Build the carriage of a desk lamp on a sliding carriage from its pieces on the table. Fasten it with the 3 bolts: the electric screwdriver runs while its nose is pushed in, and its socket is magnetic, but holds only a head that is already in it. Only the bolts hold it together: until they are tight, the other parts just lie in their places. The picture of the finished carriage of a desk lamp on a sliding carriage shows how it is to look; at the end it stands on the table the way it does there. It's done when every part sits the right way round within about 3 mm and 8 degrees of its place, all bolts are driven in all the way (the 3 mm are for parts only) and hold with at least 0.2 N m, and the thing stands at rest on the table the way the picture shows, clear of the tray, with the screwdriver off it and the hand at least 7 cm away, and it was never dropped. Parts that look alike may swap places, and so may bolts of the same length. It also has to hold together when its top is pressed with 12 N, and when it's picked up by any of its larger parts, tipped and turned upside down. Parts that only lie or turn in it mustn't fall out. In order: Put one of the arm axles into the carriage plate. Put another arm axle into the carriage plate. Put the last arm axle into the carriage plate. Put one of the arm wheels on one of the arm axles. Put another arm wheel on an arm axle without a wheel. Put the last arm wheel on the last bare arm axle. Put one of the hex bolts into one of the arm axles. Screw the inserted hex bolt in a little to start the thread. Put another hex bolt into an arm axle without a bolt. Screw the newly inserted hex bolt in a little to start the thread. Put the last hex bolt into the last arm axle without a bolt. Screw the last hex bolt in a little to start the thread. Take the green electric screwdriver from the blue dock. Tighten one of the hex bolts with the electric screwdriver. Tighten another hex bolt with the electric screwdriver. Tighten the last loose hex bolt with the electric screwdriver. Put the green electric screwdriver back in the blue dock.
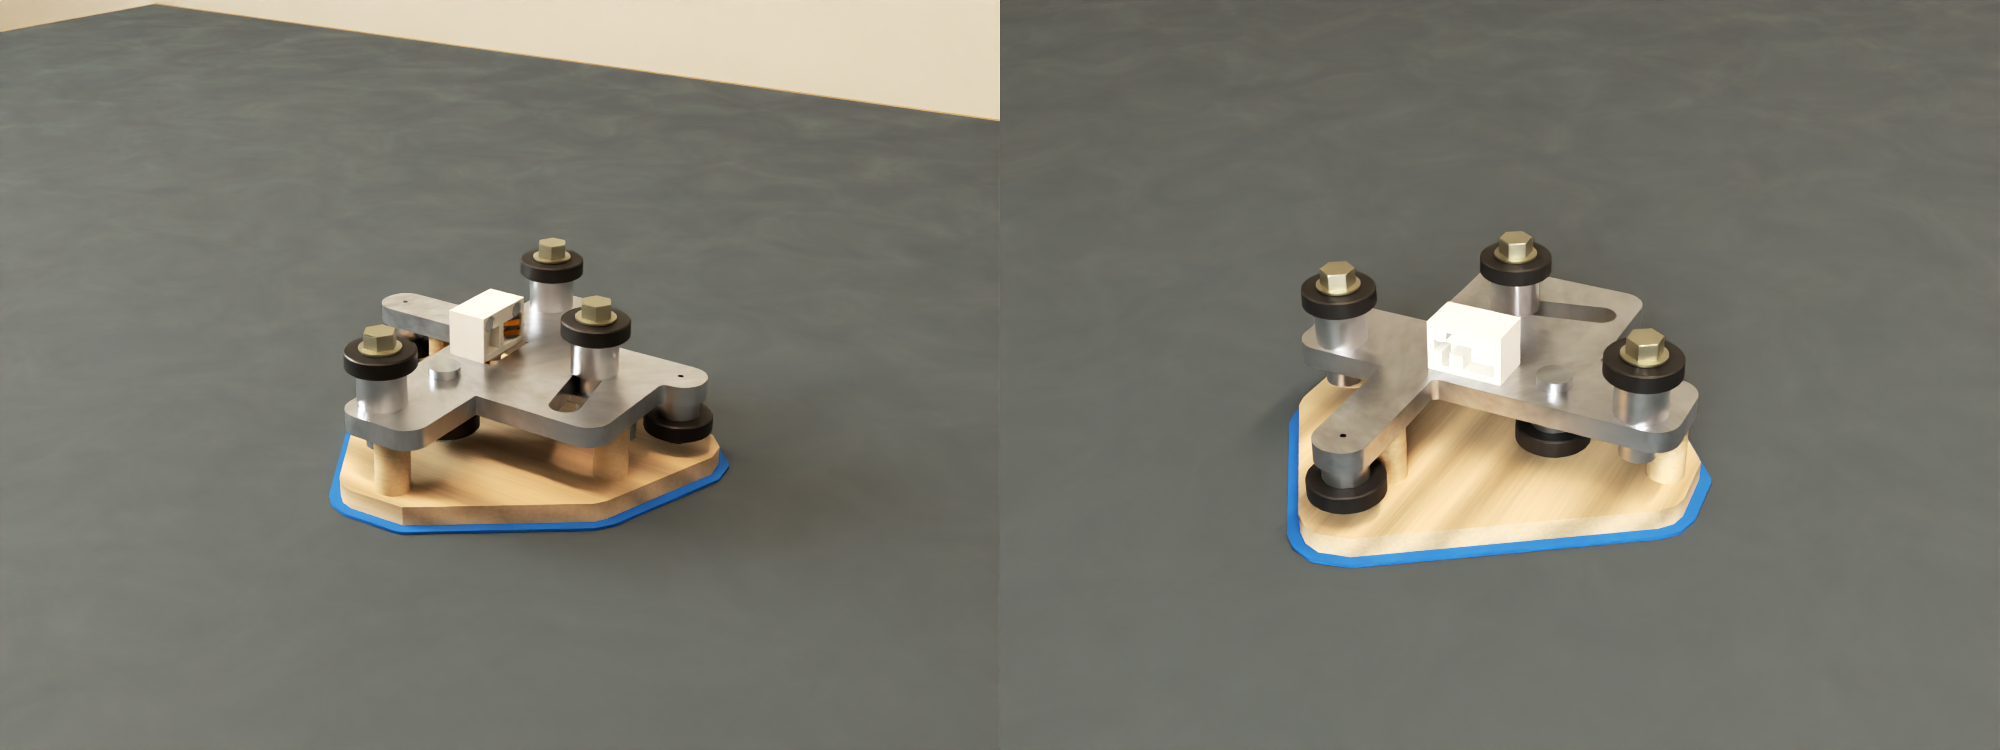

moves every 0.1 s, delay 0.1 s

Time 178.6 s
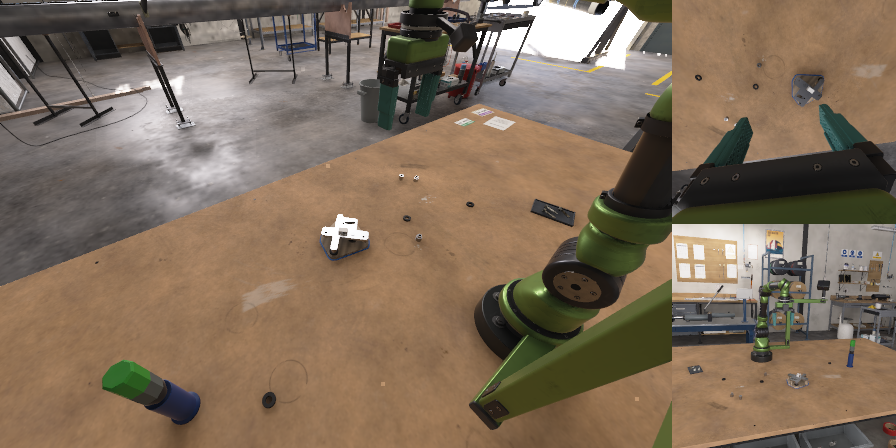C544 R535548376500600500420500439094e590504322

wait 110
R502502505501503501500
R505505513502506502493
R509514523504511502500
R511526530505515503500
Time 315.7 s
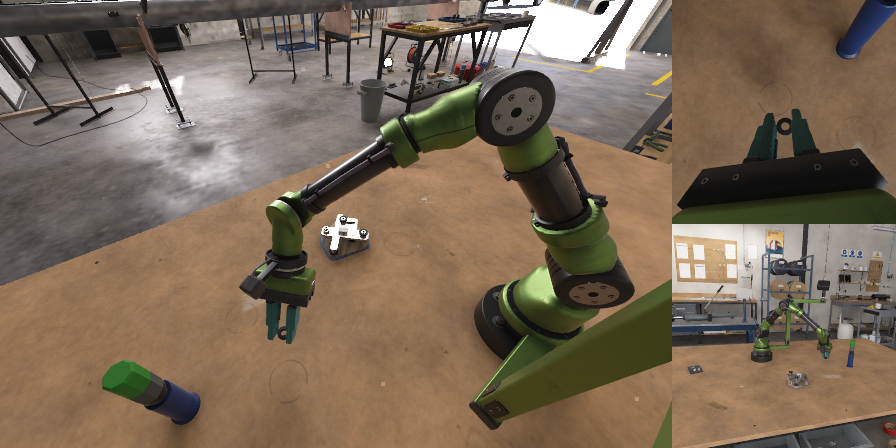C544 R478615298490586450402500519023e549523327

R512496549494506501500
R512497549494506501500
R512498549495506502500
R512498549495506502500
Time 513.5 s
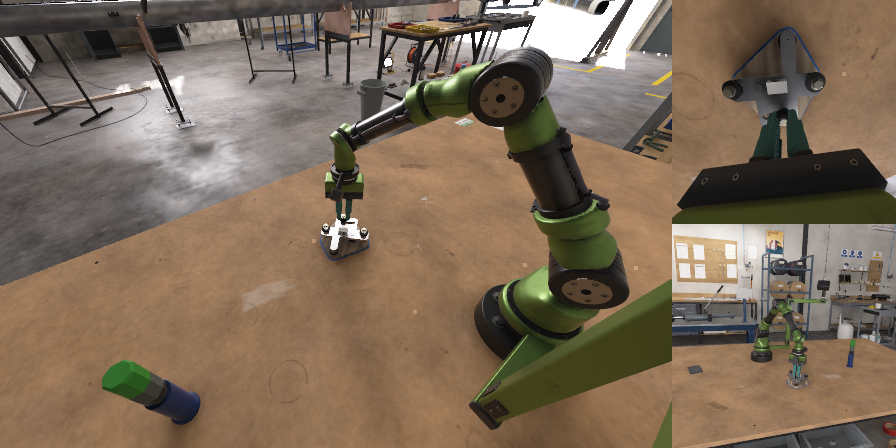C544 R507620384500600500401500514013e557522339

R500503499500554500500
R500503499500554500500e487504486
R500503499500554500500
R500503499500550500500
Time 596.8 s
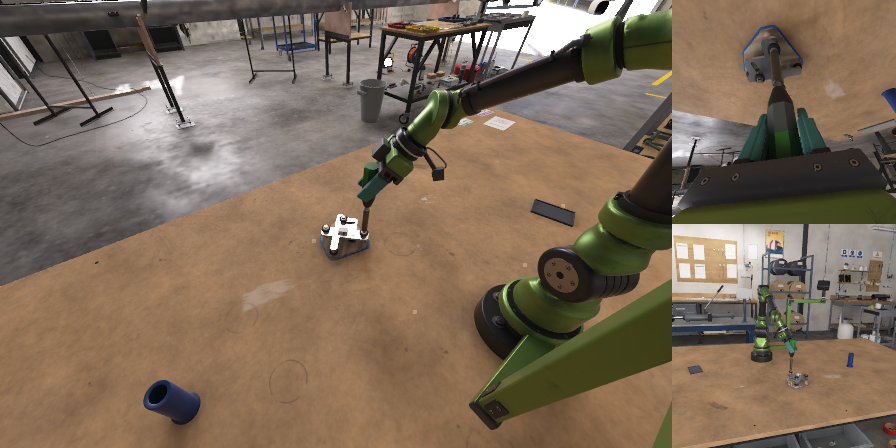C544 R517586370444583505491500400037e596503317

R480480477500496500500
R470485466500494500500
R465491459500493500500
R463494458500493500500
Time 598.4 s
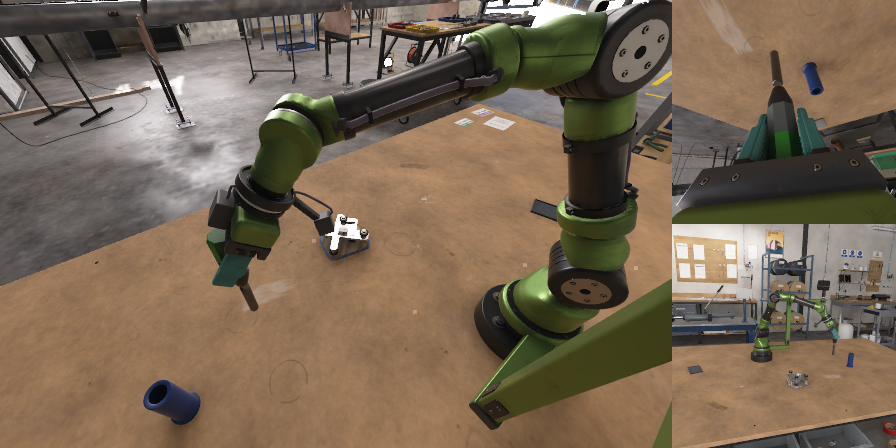C544 R460573304447583483529499404037e568511327

R464494458499492501500
R464494458499492501500
R464494458500493500500
R464496460500493500500
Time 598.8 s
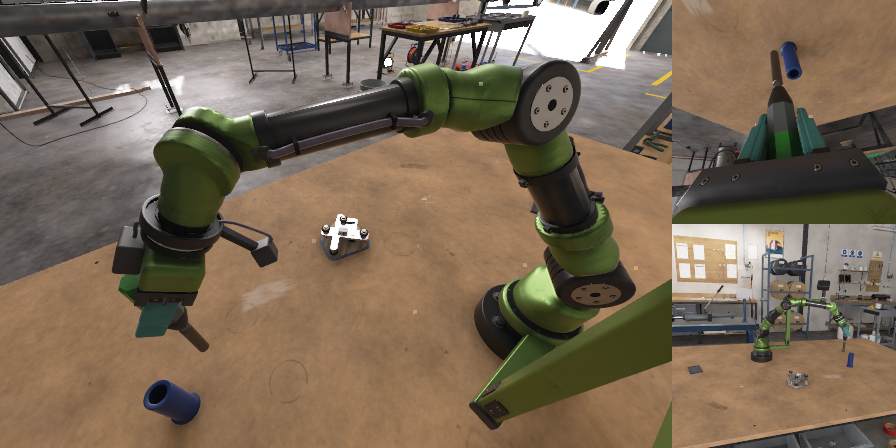C544 R445572285450583477539498408037e550521322

R471504467500494501500
R479515477500496501500
R488520488
R495523497
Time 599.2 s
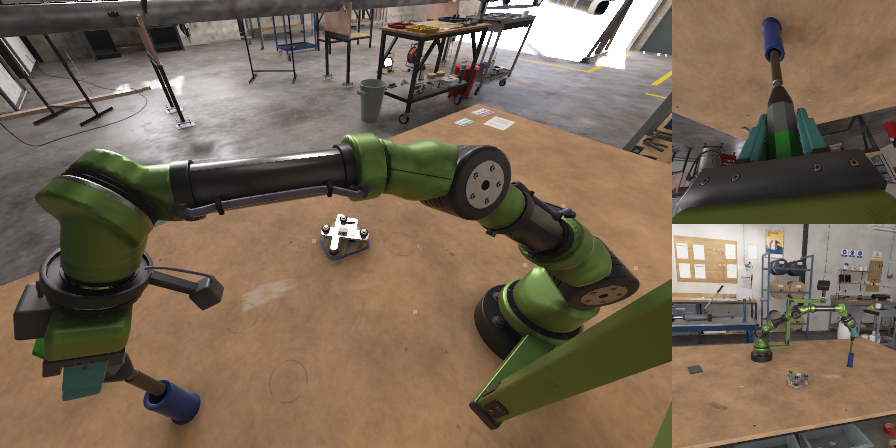C544 R434575273452584474546499411037e536537310

R499523501
R500524501
R501528501
R501532502
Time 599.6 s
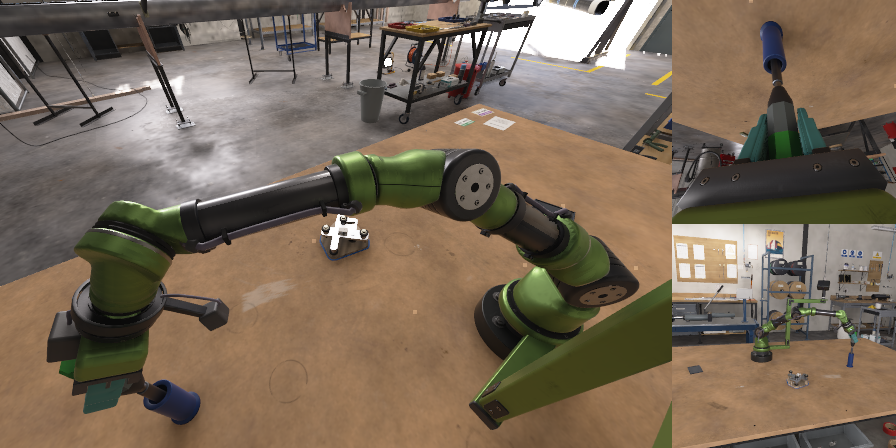C544 R433587272451583474546499411037e535538311

R500530501
R500525501
R500518501
R500512501
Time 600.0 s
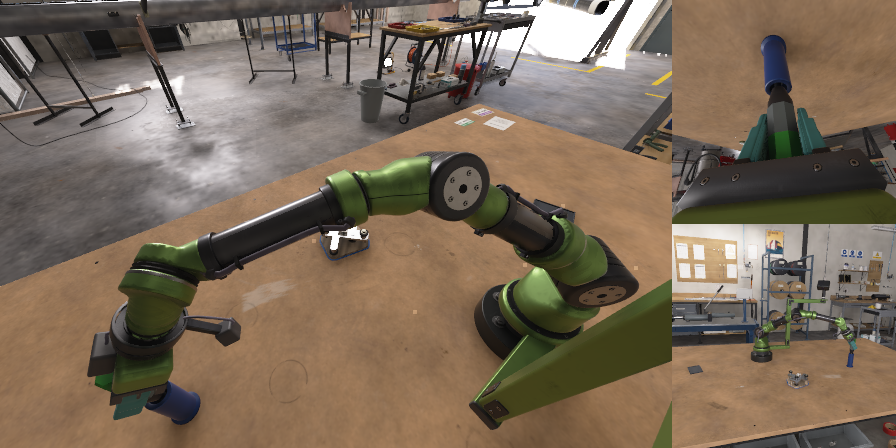C544 R433599272451583474546499411037e533540313

R500505500
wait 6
R500502501500500500524
hold
hold
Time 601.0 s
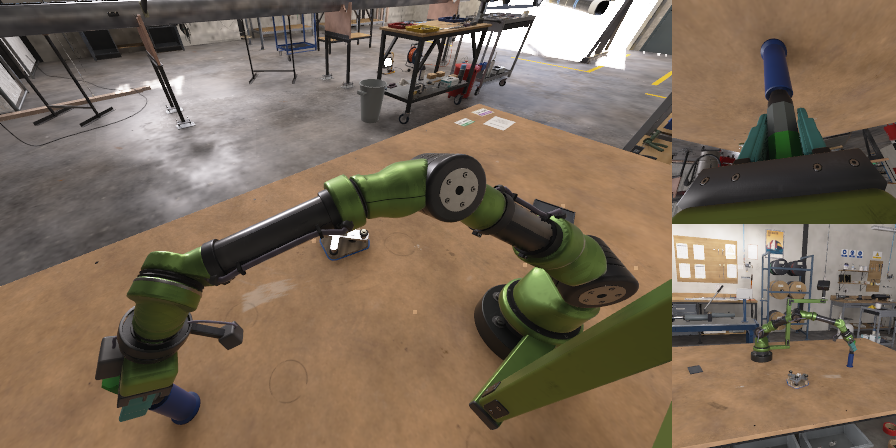C544 R433601272451583473546498411037e533541314

hold
hold
hold
R502497500
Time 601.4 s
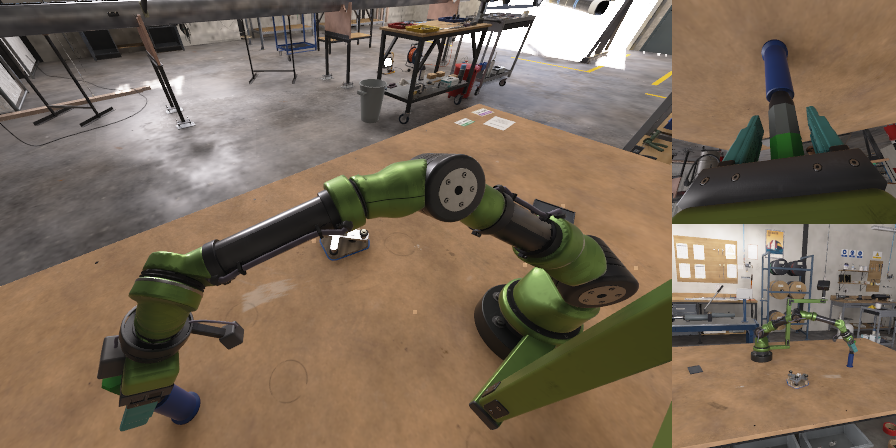C544 R433602273451583473546498411061e533541314

R506490502e505492507
R510482505
R514476507
R517471508
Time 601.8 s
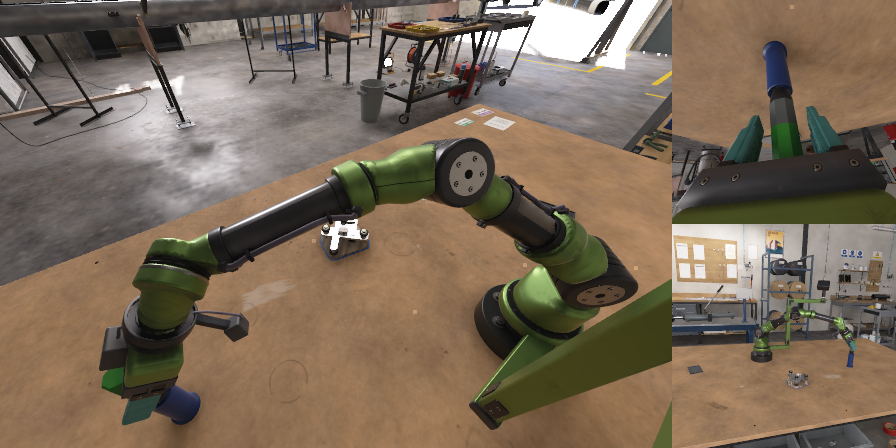C544 R436596274451583473546498411061e535538316

R518469509
R516472509
R512479507
R508487504
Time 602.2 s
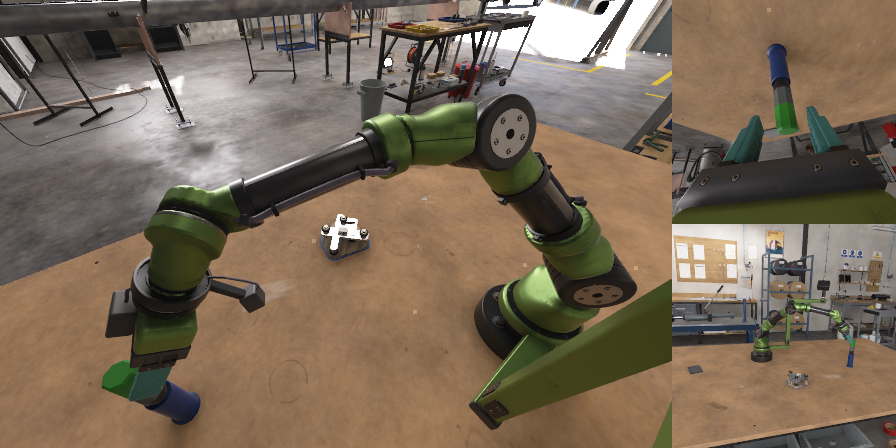C544 R443584278451583473546499411061e543528320

R504494502
hold
hold
hold
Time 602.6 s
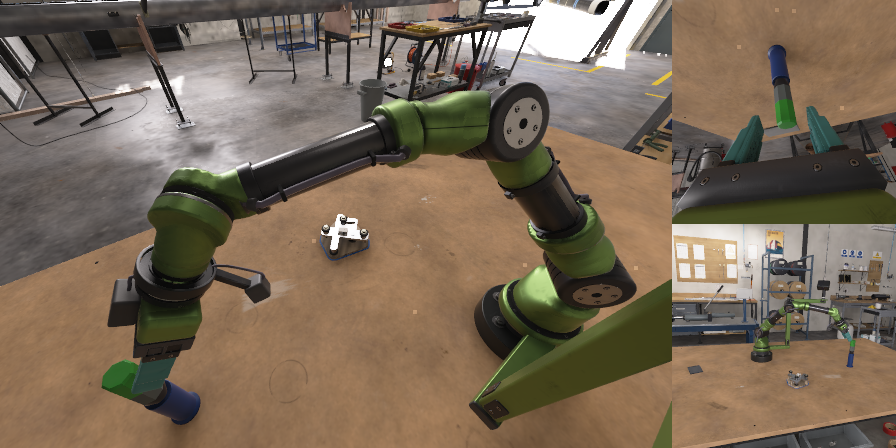C544 R445582279451583473546498411061e545526321

hold
hold
hold
hold
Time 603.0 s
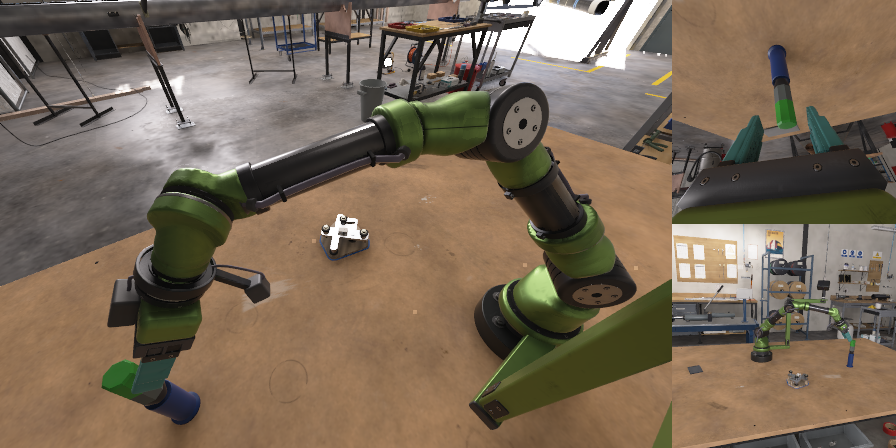C544 R445582279451583473546498411061e545526321

hold
hold
hold
hold
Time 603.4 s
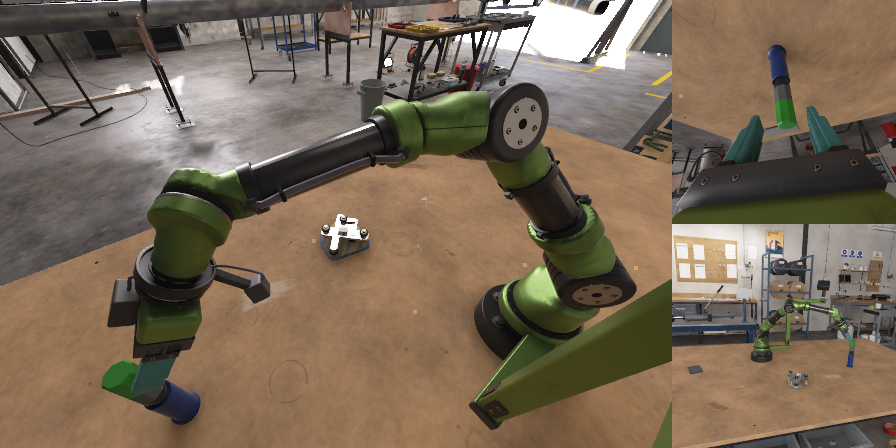C544 R445582279451583473546498411061e545526321

done
